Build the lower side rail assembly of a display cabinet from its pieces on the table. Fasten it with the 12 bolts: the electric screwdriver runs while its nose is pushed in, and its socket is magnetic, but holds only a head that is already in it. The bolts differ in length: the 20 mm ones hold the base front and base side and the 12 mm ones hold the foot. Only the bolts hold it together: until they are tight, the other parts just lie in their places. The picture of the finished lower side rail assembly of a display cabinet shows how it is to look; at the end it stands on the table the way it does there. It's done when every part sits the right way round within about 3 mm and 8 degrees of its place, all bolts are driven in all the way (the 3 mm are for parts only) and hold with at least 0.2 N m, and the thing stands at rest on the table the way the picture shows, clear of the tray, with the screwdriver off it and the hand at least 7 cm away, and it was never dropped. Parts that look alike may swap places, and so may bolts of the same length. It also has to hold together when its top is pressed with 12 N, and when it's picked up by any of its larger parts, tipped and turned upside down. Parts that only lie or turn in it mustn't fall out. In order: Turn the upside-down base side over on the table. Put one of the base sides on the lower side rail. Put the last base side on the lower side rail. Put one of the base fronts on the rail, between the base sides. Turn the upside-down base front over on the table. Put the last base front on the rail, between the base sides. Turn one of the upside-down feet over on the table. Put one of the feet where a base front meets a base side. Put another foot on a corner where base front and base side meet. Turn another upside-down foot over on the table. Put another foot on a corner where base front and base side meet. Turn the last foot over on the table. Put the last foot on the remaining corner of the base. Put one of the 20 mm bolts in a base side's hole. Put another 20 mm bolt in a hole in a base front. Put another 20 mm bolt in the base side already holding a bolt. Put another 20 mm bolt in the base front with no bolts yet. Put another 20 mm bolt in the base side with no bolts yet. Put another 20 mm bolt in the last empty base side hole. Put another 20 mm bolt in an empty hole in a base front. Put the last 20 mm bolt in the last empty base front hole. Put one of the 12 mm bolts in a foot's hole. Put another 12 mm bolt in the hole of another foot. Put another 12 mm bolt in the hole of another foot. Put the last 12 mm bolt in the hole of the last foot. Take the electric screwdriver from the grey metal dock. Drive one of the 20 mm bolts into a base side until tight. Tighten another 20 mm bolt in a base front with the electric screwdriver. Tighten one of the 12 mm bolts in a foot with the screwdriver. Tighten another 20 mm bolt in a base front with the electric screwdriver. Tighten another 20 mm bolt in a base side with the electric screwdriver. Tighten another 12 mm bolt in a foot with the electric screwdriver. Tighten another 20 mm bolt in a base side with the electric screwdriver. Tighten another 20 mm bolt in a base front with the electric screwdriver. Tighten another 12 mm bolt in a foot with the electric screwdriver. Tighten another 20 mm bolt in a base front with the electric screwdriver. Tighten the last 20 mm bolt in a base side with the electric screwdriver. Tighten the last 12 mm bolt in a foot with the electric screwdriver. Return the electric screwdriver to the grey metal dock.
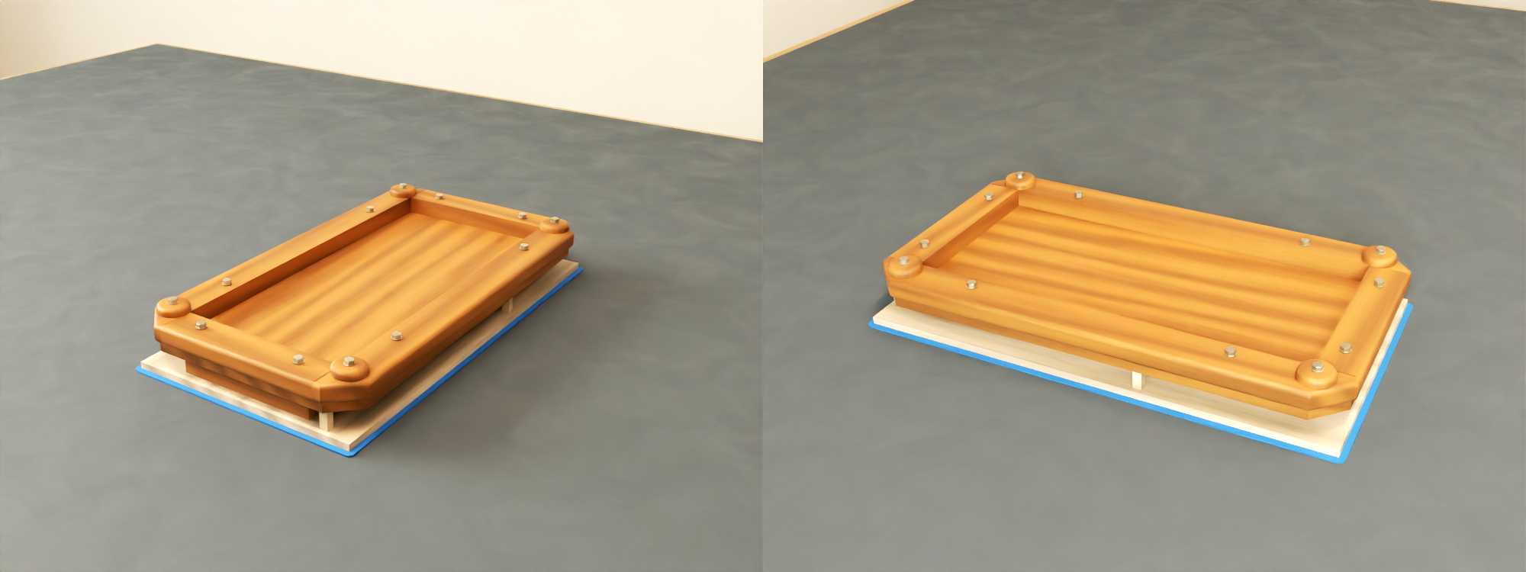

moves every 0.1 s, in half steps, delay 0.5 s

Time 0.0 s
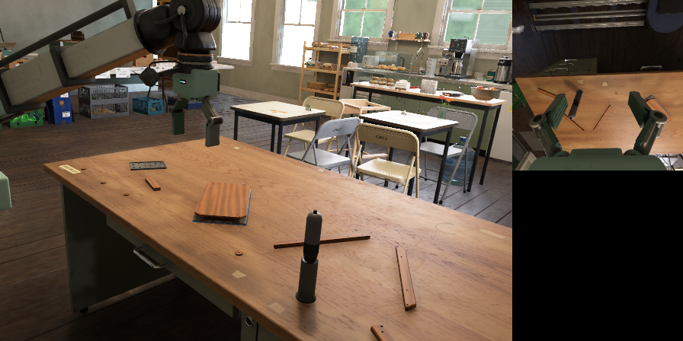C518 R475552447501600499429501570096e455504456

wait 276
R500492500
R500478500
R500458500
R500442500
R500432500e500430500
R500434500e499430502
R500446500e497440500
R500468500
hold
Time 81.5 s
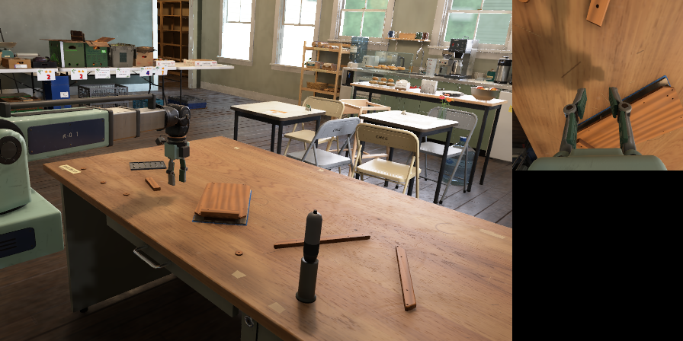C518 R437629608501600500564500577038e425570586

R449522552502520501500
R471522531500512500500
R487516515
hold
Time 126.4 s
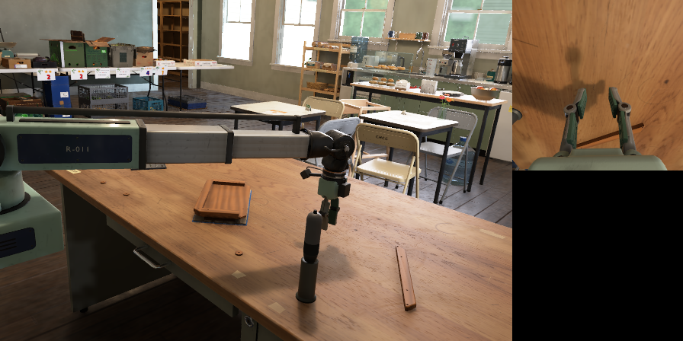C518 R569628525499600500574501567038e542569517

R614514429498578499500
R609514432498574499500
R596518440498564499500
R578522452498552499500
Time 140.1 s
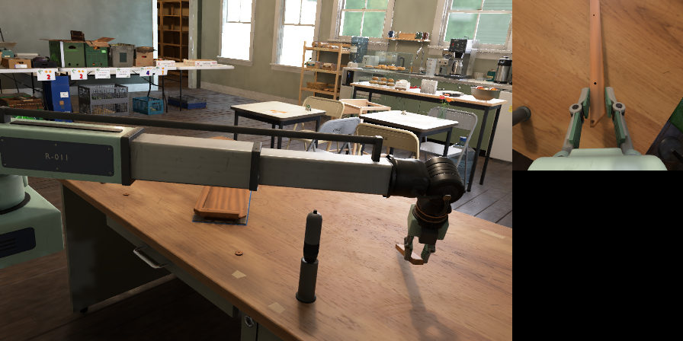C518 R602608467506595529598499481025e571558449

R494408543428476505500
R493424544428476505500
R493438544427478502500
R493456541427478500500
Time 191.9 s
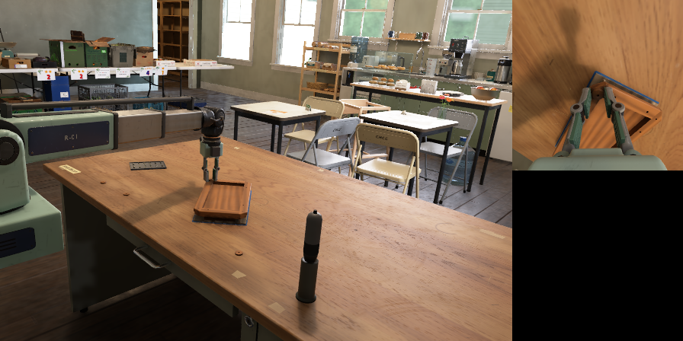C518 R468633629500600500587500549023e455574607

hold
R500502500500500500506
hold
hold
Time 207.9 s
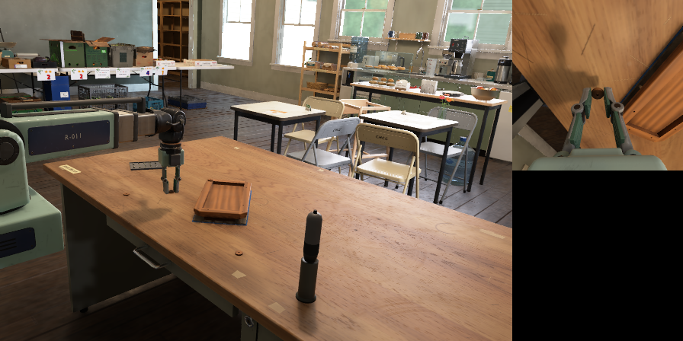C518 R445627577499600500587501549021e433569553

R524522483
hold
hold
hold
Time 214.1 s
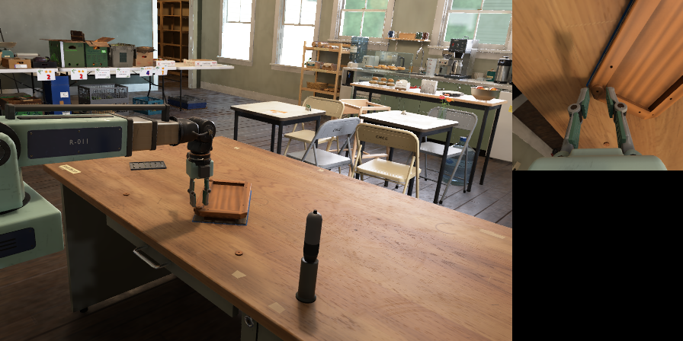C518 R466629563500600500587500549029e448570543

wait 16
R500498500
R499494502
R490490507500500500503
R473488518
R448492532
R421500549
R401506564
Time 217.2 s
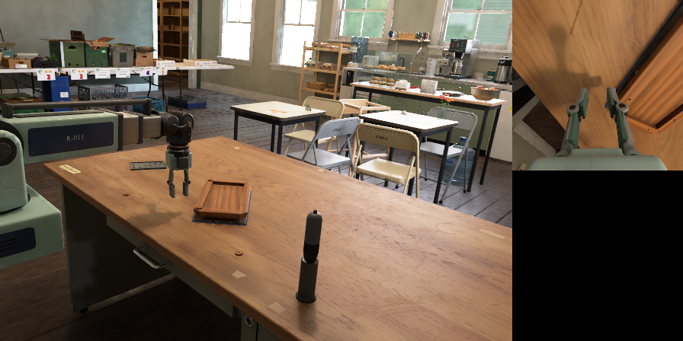C518 R443629577500600499587500549032e427570556

R383518576
R388518572
R402524563
R423526546
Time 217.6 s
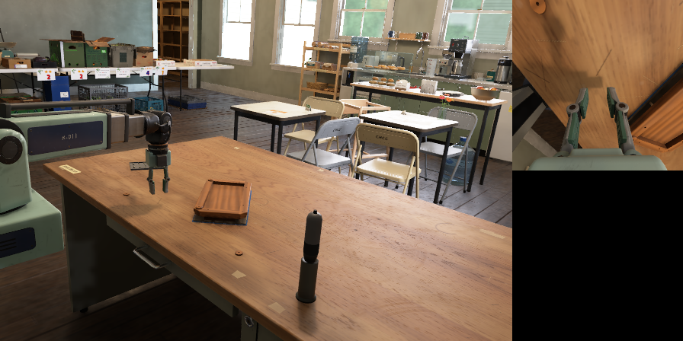C518 R422631591500600499587500549032e412572567

R452526530
R475522514
hold
R496508502
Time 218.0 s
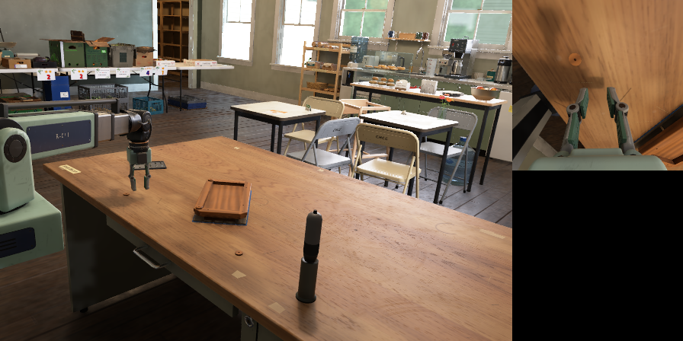C518 R404635602500600500587500549032e397575577

hold
hold
hold
hold
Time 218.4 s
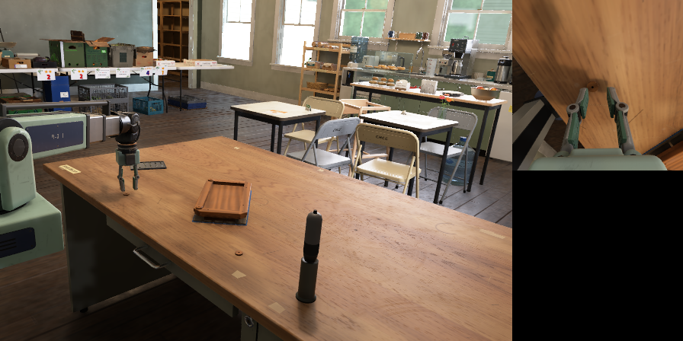C518 R398638606500600500587500549032e392578581

hold
hold
hold
hold
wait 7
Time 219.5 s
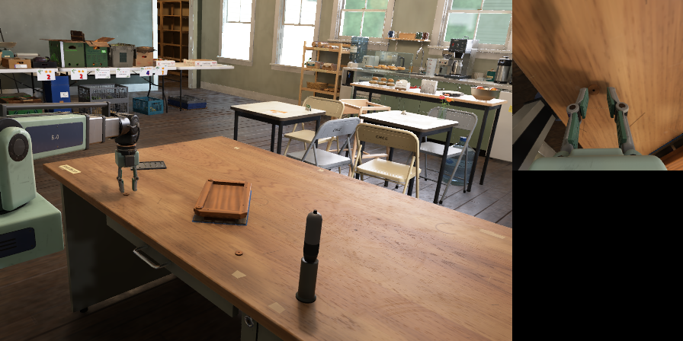C518 R398639606500600500587500549032e392578581

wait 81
R500498500502500501500
R500496500503500502500
R500494500511500505500
R500490500524500512500
R498486499538500519500
R497482498548500526500
R496482495555500529500
R496486495559500532500
R498490496563500532500
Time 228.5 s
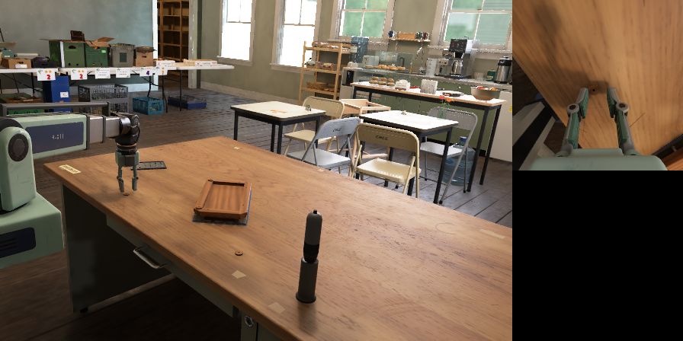C518 R398638606497600505587500549032e393578578

R498500496563500532500
R498510496563500532500
R499516494561500531500
R502518494555502529500
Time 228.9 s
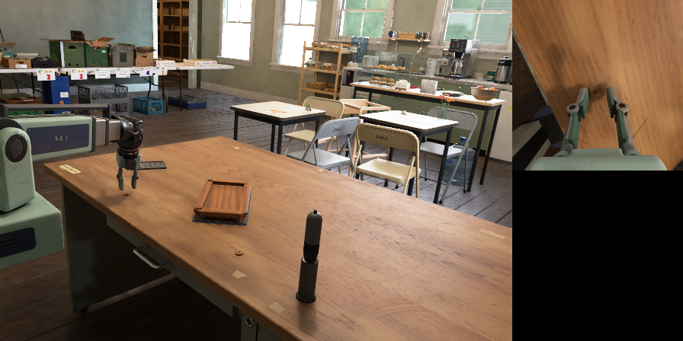C518 R397635605482593532587500549032e399578563

R505514493545502522500
R503510495533502516500
R502504497520502509500
hold
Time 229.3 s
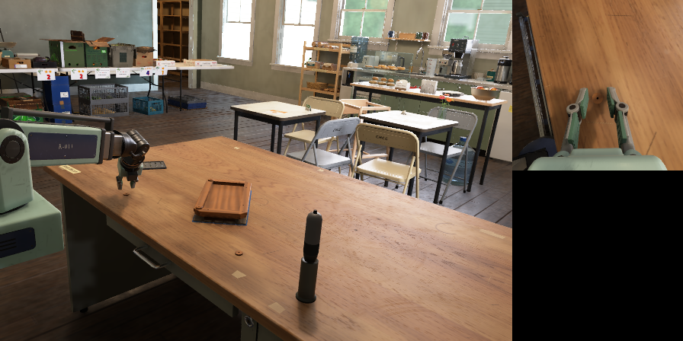C518 R396636605466572560587499550032e406588547

R500500500503500502500
hold
hold
hold
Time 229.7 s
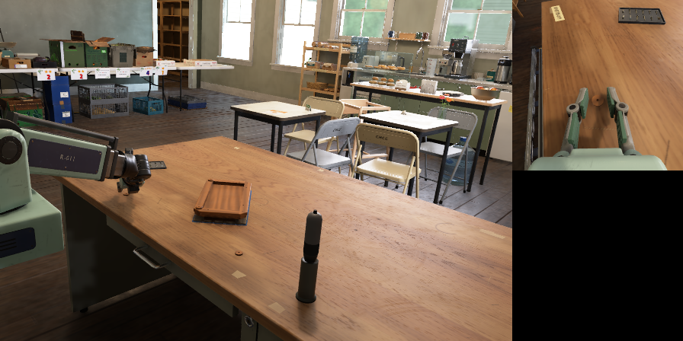C518 R397638604460553575588498548032e409598540

hold
hold
hold
hold
hold
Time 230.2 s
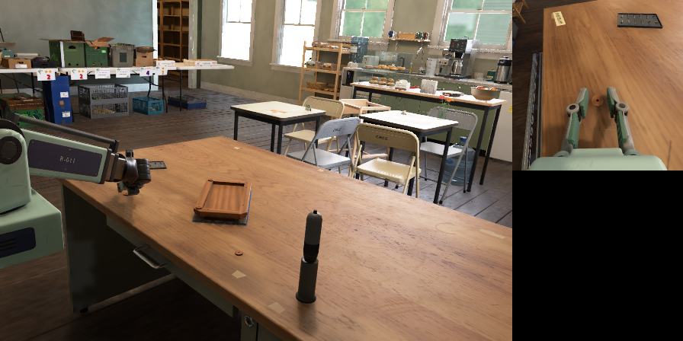C518 R397638604460553575588498548032e409599539

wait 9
R500502500
R500506500
R500512500
R498516499
R498516499
R500514500
hold
R501506498500500500488
R501502498
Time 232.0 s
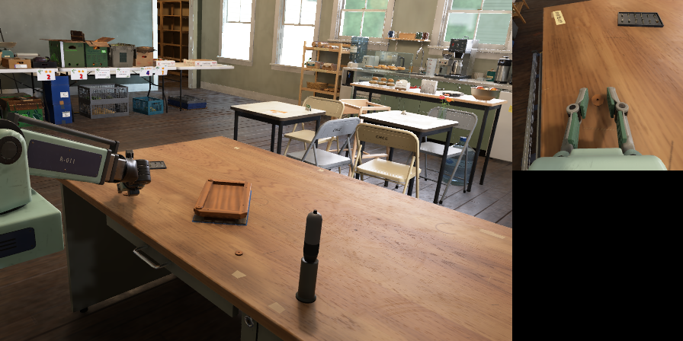C518 R397640604460553575588498548032e409600539

hold
hold
hold
hold
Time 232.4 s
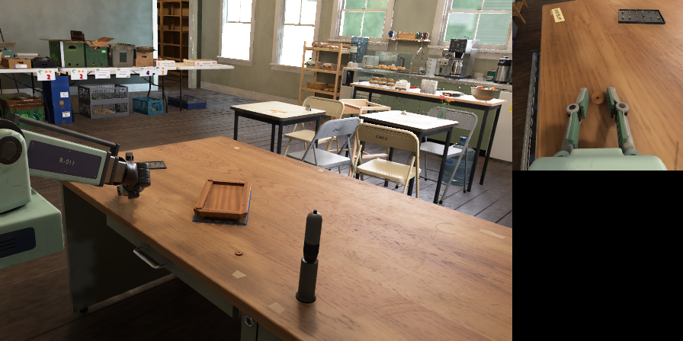C518 R397641604460552575588498548032e409602539

hold
hold
hold
hold
hold
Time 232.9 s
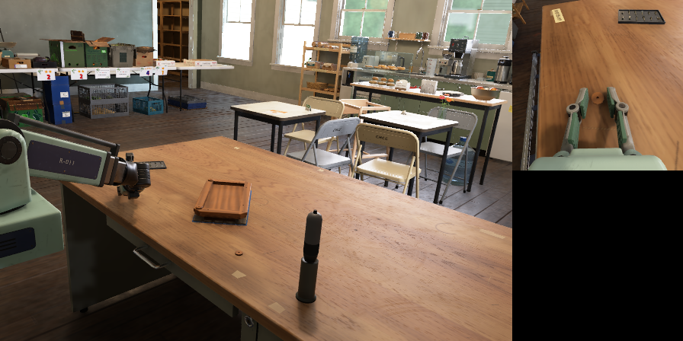C518 R397641603459552575588499548021e409602539

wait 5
R499502502498500499500
R500500500495500497500
R500498500489500495500
R499496502476500488500
R499492502464498482500
R499488504451500475500
R499486504443500470500
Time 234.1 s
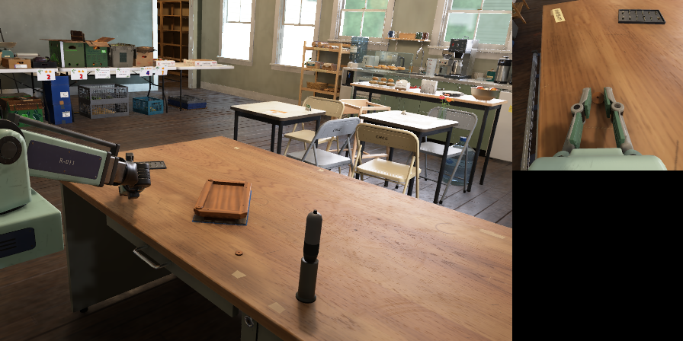C518 R397641603460553575588499548021e409601539

R502486504440502467500
R503488502438500466500
R503492502437502465500
R502496501437500465500
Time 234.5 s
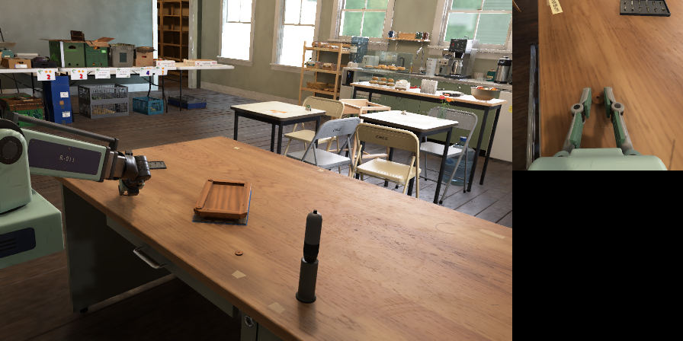C518 R396641604463565567587499549021e407594544

R502500501437500465500
R500502500438500466500
R500504500438500466500
R499504502438500466500
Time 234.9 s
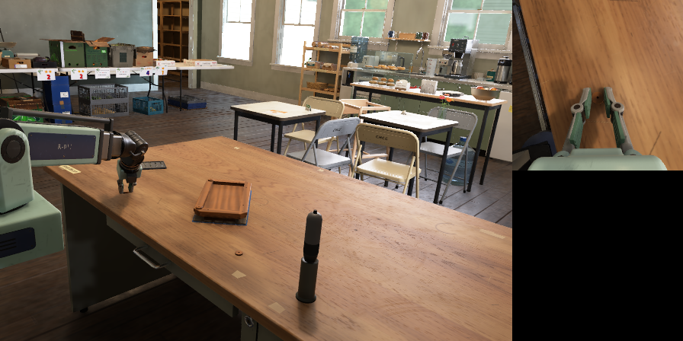C518 R396639604478590537587500549021e401582559

R499504502441500468500
R499504502450500474500
R499506502464500482500
R499508504476500488500
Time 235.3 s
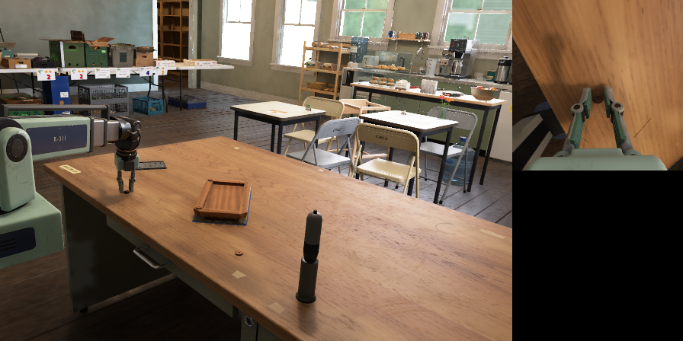C518 R396639604494599509587501549021e393578577

R498510506
R497508508
R494506508502500501500
R493504510508500503500
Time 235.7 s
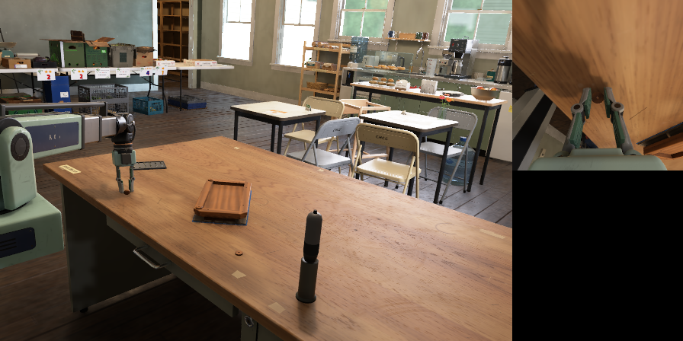C518 R396640605512596476587501549021e385581593

R493504510513500506500
R493504510516500509500
R495504511519500511500
R495504511521500512497
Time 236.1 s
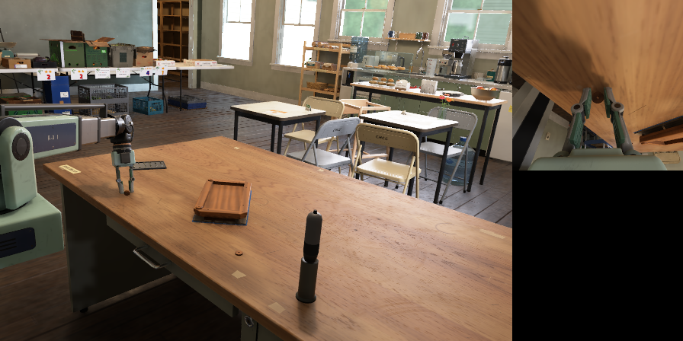C518 R396641606515595471587501548021e384583596

R495504511525500513500
R495504511527500514500
R496504509527500514500
R496504509524500512500
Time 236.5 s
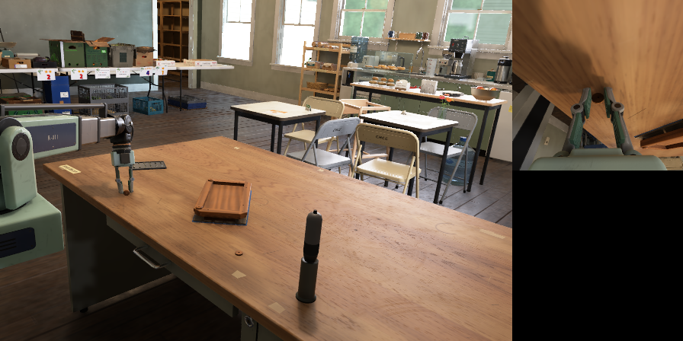C518 R395641607512597477587501549022e385582594

R497502508517500510500
R498502506511500505500
hold
hold
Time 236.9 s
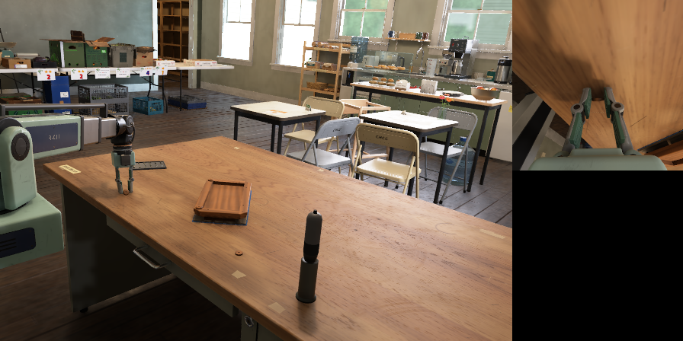C518 R394642609505599490587501549022e388581588

R500502500502500501500
hold
hold
hold
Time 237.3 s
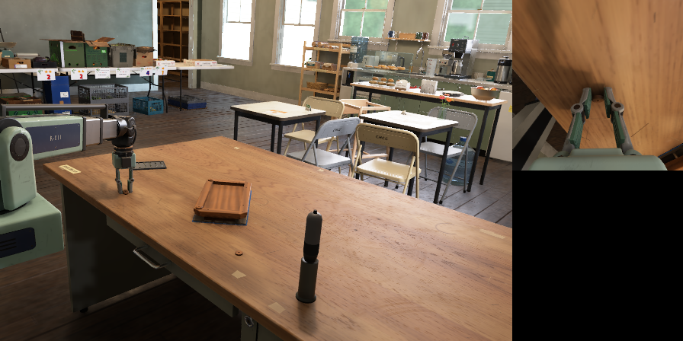C518 R394642610500600499587501549021e389581585

hold
R500500500500500500511
hold
hold
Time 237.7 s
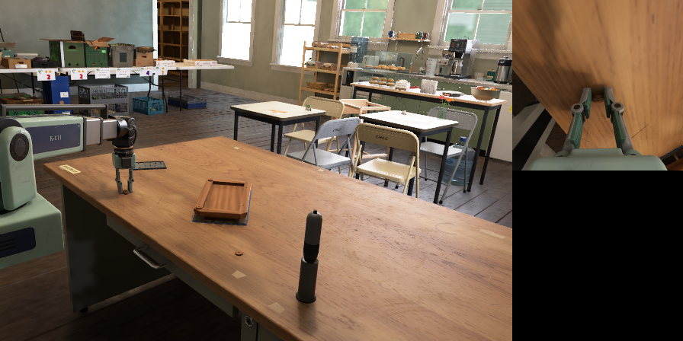C518 R394642610499600500587501549021e389581585

hold
hold
R500498500
R500494500
R500488497
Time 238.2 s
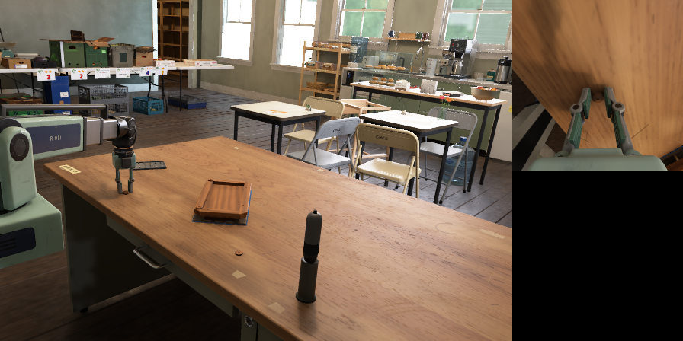C518 R394642610499600500587501549033e389581584

R502482494
R504480491
R504482491
R503490492
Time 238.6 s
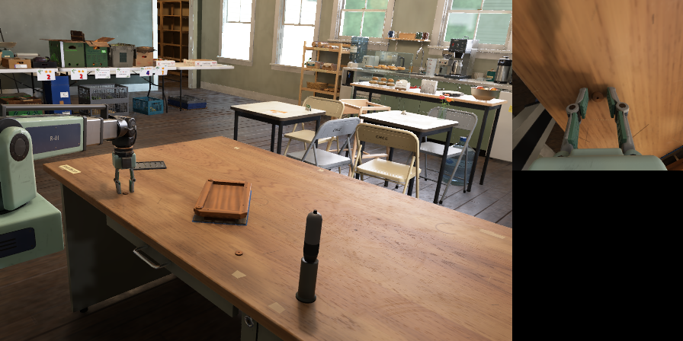C518 R394641610499600500587501549032e389581584

hold
hold
hold
hold
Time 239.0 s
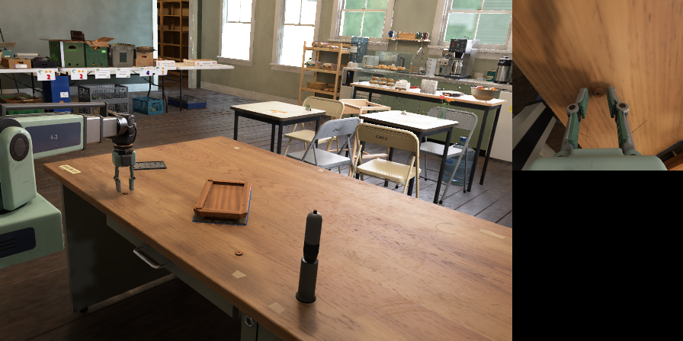C518 R394638609499600500587500549032e390579583

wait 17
R502502501
R502506501
R502512501
R503516500
R501518498
R501516498
R500514500
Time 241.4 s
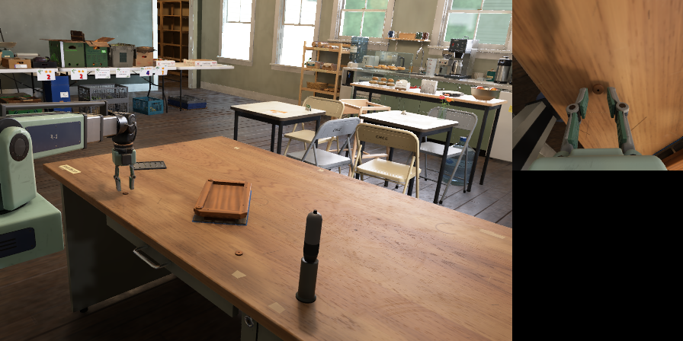C518 R394638608499600500587501549032e390578583

hold
hold
R500502500500500500485
hold
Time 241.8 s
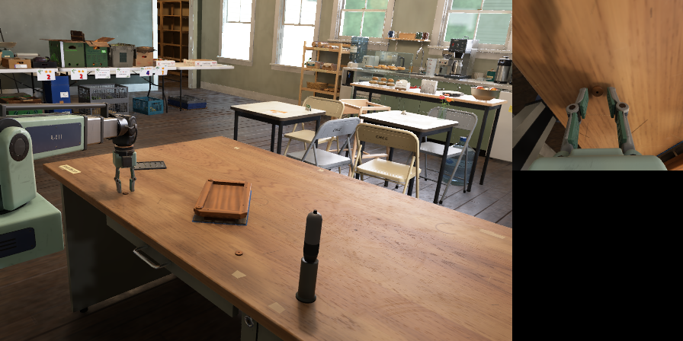C518 R395641608499600500587501549032e390581583

hold
hold
hold
R500502500500500500495
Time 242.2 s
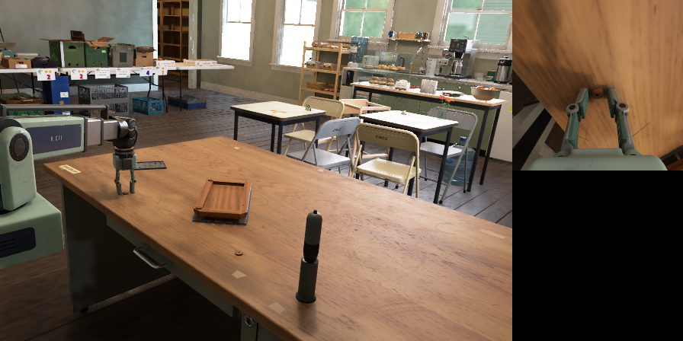C518 R395642608499600500587501549031e390581583

hold
hold
hold
hold
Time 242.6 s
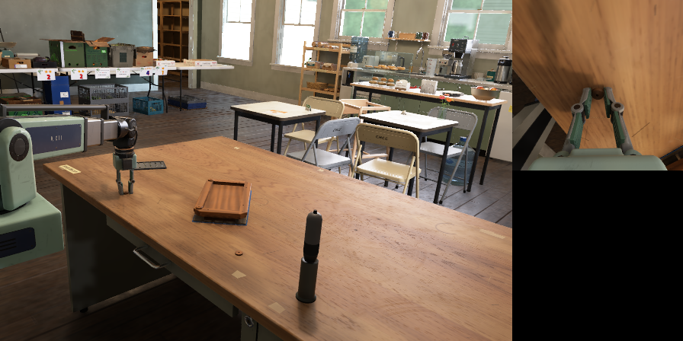C518 R395642608499600500587501549021e390581583

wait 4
R500500500
R500496500
R502488501
R503480500
R518474503
R537474507
R567472513
R595470518
R615468520
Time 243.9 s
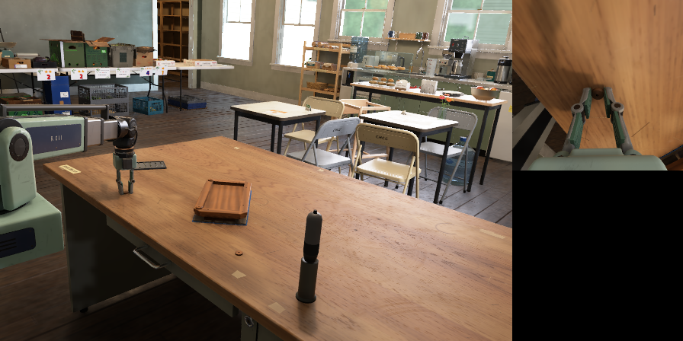C518 R395641608499600500587501549021e390580583

R628466524
R632466525
R634468526
R635470524
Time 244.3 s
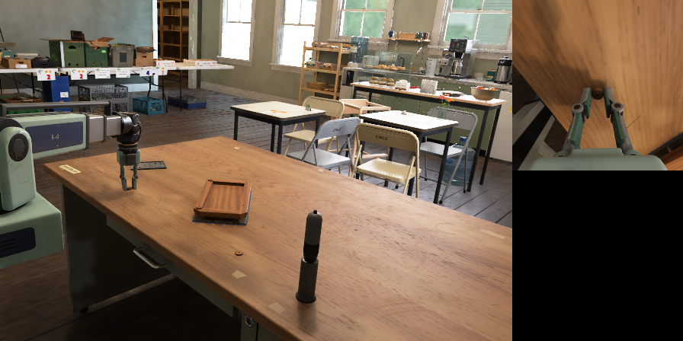C518 R403636610499600500587501549021e398577585

R634470526
R632470525
R629470525
R628470524
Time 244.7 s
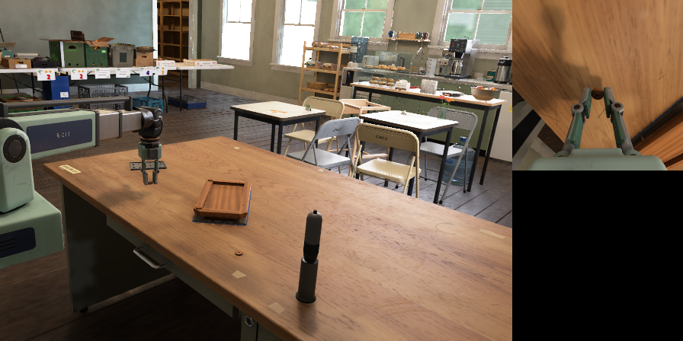C518 R421632613499600500587501549021e415572589

R628476524
R629486525
R632500525
R634508521
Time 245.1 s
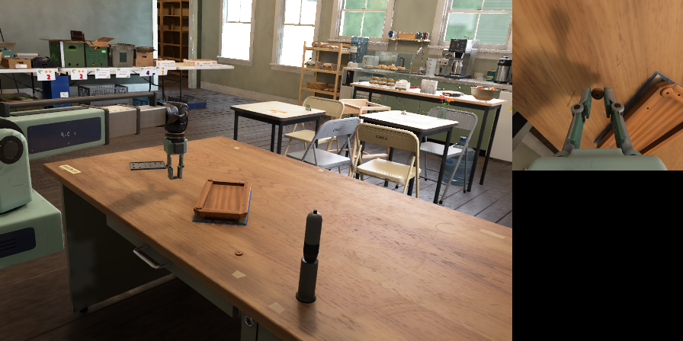C518 R443627617499600500587501549021e434568594

R635512520
R635514520
R636516523
R625520520
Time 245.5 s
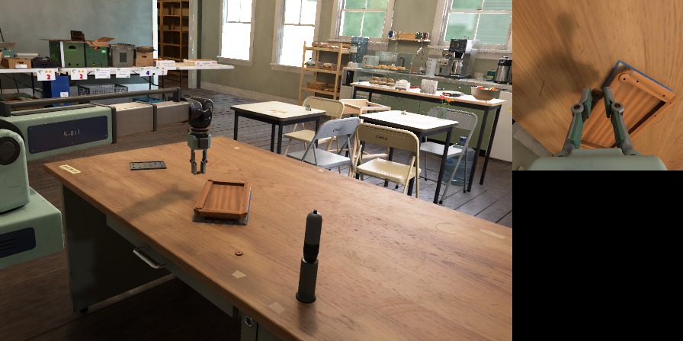C518 R466623622499600500587501549021e453566600

R609524516
R579526509
R547526506
R522518503
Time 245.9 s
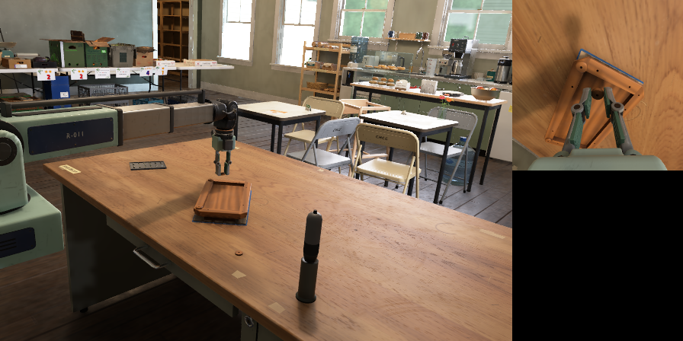C518 R485625625499600500587501549021e473568604

hold
R502504501
hold
hold
